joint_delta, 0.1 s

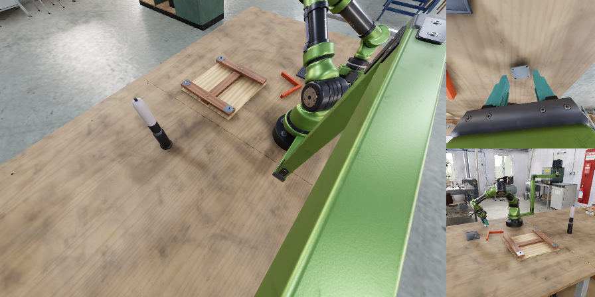R joints 38 57 -76 122 23 82 92, -56 -269 39, -8 34 -94, -97 -23 0, 51. Camera 19 449 527, 29 -37 -88, -79 -61 0

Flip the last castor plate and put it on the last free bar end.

R511516517502526484497500
